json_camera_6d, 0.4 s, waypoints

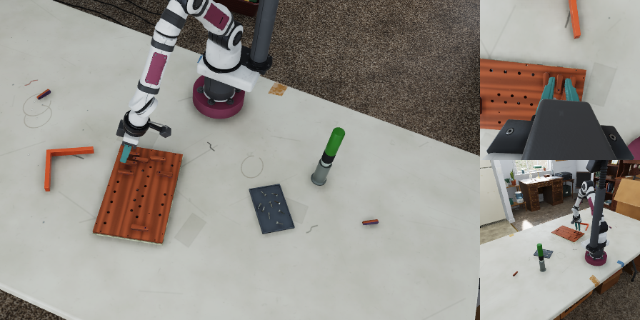R -328 -16 1432, -36 51 78, 11 -81 58, 20. Camera 1255, 11 -57 -82
{"arm": {"position": [-0.328, -0.016, 1.432], "rotation": [-0.925, -0.294, -0.240, 0.106, -0.807, 0.580], "gripper": 0.020}}

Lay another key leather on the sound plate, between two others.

{"arm": {"position": [-0.290, -0.051, 1.307], "rotation": [-0.939, -0.174, -0.296, -0.029, -0.818, 0.574], "gripper": 0.020}}
